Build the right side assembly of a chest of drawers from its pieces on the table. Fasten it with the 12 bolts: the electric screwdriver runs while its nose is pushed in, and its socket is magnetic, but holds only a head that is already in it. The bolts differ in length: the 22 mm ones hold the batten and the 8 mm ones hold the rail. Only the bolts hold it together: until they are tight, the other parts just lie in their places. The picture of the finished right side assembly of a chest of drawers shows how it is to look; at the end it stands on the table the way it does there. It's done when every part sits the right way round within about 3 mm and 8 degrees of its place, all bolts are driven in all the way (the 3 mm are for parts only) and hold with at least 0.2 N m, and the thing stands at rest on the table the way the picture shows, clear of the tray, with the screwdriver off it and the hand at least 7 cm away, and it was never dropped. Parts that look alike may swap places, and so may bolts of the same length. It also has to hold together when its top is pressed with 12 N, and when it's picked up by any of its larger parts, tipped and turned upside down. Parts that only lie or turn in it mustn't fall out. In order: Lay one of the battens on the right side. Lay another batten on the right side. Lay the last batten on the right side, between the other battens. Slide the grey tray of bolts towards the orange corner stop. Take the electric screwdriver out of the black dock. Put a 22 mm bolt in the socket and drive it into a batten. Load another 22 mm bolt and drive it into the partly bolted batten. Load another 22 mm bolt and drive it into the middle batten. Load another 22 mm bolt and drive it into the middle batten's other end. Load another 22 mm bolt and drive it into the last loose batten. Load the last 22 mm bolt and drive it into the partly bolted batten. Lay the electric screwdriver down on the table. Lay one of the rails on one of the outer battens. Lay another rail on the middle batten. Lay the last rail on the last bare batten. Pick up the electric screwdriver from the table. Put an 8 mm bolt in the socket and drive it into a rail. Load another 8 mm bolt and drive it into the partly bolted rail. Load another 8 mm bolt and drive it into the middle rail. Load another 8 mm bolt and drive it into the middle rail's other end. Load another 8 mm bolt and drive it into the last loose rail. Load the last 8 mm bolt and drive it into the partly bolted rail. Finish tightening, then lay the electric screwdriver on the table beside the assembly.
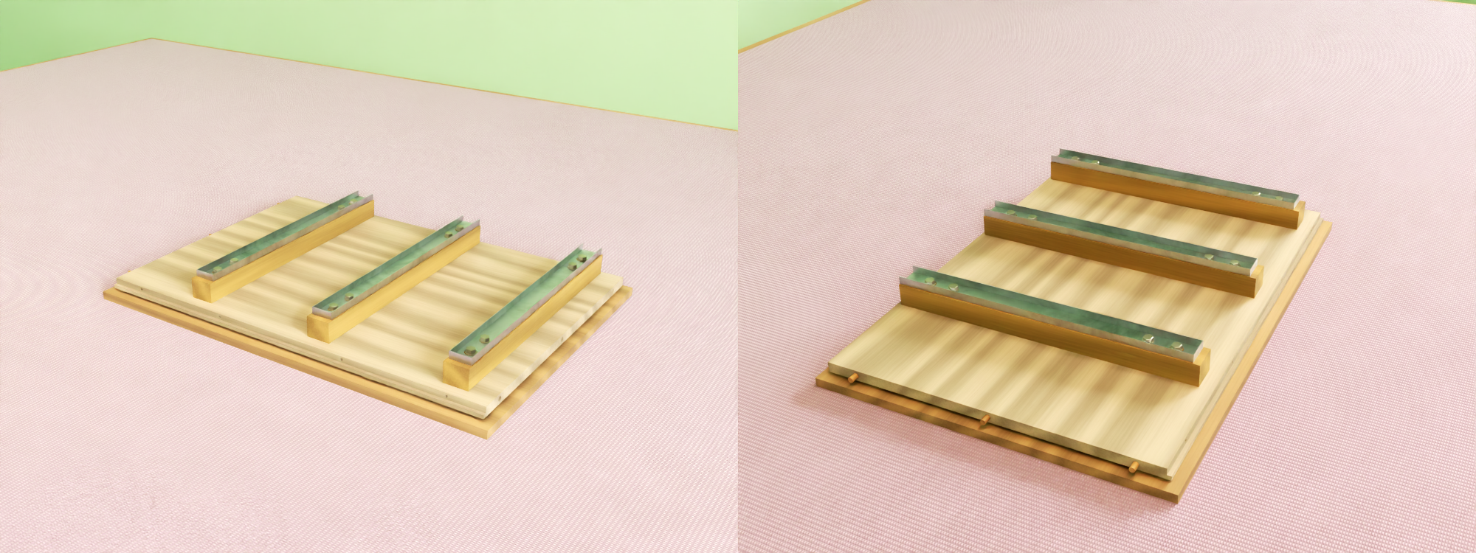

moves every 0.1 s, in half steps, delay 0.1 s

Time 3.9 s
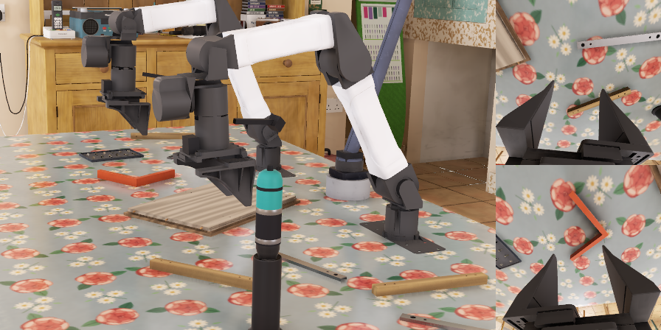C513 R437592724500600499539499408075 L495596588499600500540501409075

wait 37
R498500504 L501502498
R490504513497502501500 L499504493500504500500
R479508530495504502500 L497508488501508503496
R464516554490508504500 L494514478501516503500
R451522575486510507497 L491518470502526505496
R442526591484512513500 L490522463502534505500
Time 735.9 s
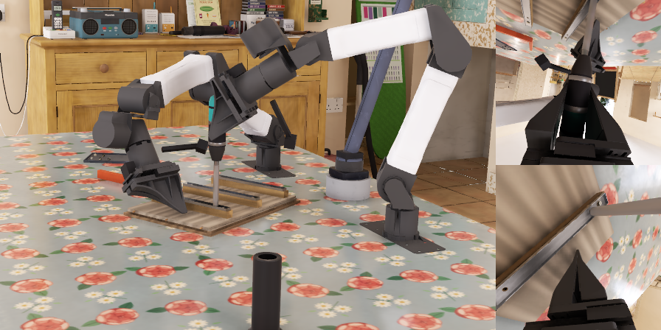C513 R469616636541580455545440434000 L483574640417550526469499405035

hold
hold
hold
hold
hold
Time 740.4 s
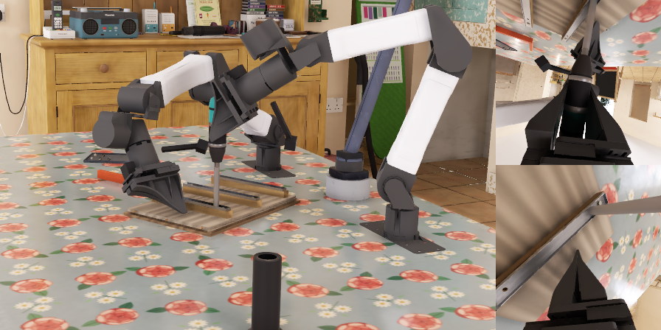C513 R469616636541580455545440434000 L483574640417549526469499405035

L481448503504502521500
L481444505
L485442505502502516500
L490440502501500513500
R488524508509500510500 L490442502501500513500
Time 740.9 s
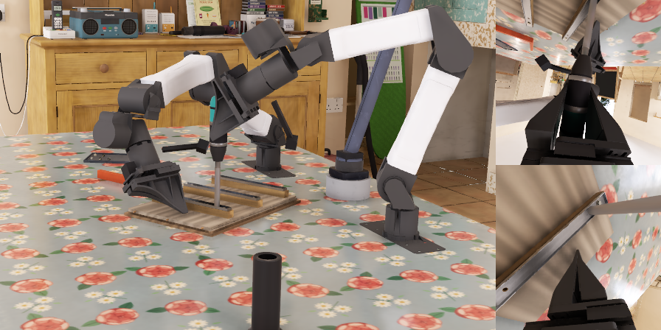C513 R469616636541579455545439434000 L483573640417549527469499405035

hold
hold
hold
hold
R474532515
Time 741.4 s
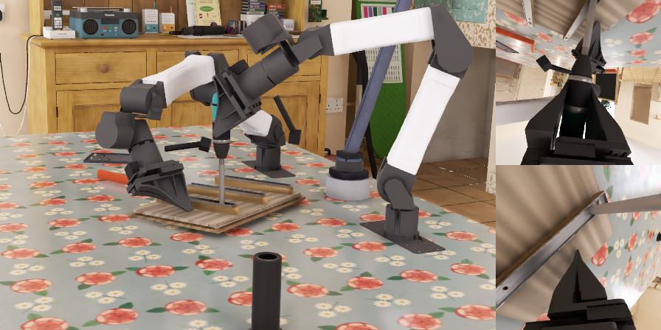C513 R471615635543578454543438435000 L485571639418551526468498405035

hold
hold
hold
hold
hold
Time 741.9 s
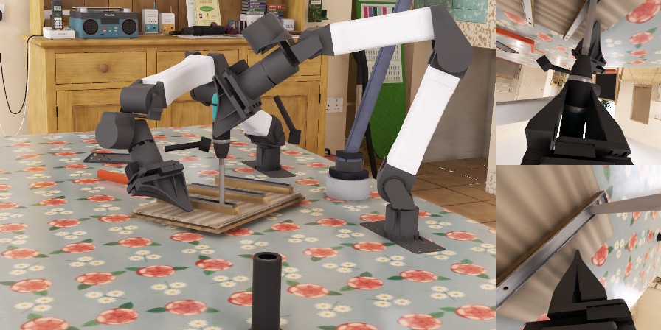C513 R471615635544578454543438435000 L485571639418551526468498405035

hold
hold
hold
hold
hold
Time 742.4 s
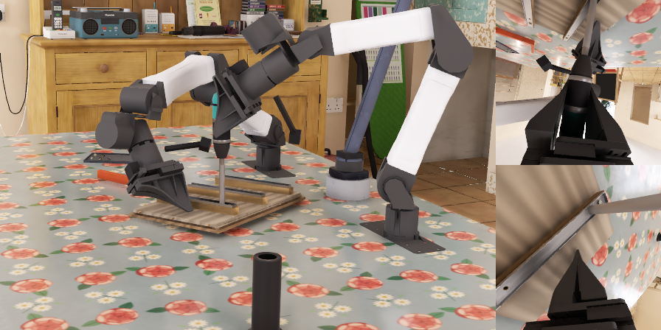C513 R471615635544578454543437435000 L485571639418551526468498405035

hold
hold
hold
hold
hold
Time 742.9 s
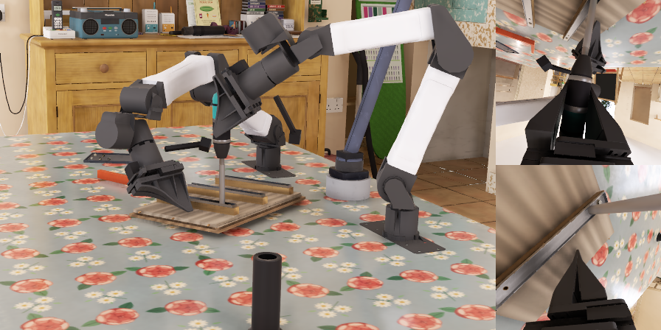C513 R471615635544578454543437435000 L485571639418551526468498405035

hold
hold
hold
hold
hold
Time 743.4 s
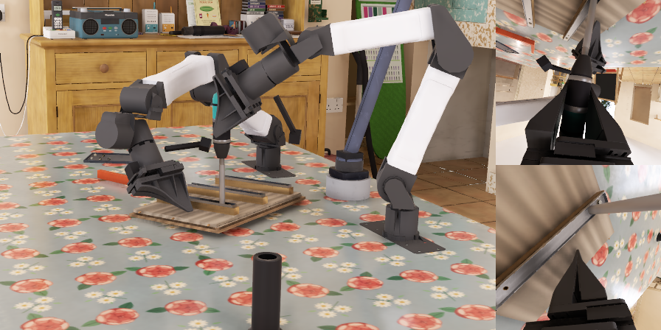C513 R471615635544578454543437435000 L485571639418551526468498405035

hold
hold
hold
hold
hold
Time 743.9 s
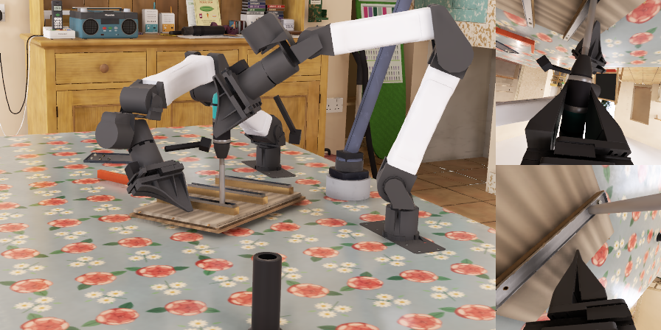C513 R471615635544578454543437435000 L485571639418551526468498405035

hold
hold
hold
hold
hold
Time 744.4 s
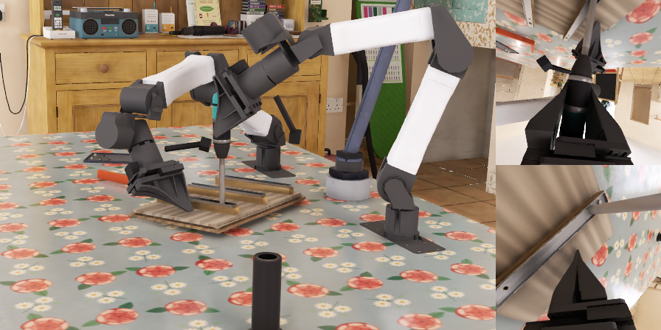C513 R471615635544577454543437435000 L485571639418551526468498405035

hold
hold
hold
hold
hold
